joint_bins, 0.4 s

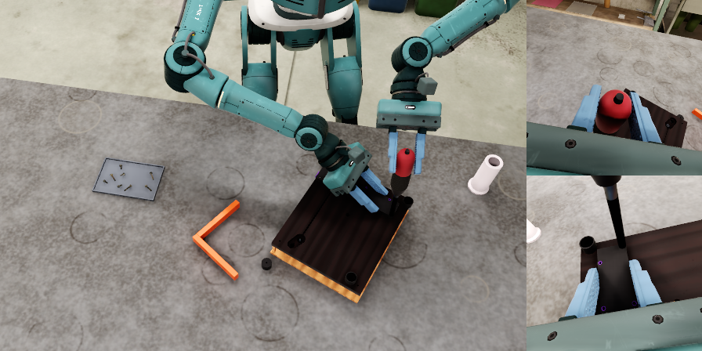R joints 82 21 -98 83 -117 25 25, 596 67 825, 50 66 -57, 80 -61 0, 38. L joints 117 28 -113 98 -131 50 77, 639 76 1013, 87 -16 -47, -22 -97 -8, 34. Torso joints 270. Base. Camera 1154 -239 1830, -54 6 -84, 10 100 0

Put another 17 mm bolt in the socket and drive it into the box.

128 128 128 128 128 128 128 47 128 128 128 128 128 128 128 22 128 128 128 128
